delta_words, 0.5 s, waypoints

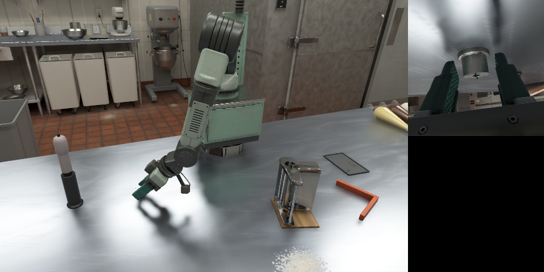R -199 554 724, -70 71 10, -15 0 -99, 46. Camera 579, 1 44 90, 100 -1 0

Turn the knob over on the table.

R up 3 close 45
